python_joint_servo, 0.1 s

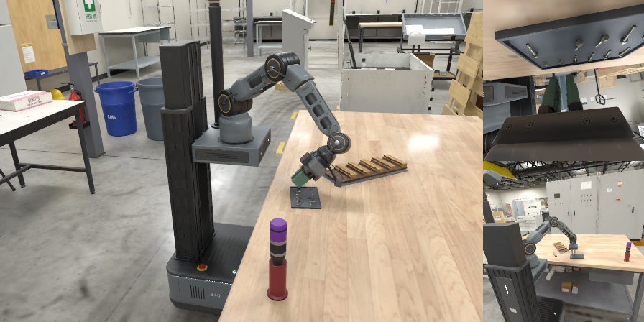R joints 35 51 86 -32 79 150, 360 -324 48, -69 -14 -71, 21 -98 0, 13. Torso joints 432. Base. Camera 471 -1516 616, -23 89 -38, 97 24 -3
arm.servo_j([0.605, 0.895, 1.497, -0.550, 1.382, 2.610])
arm.gripper.move(0.013)
torso.move(0.432)
base.move(0.000, 0.000, 0.000)

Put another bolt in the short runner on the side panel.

base.move(0.000, 0.000, 0.001)
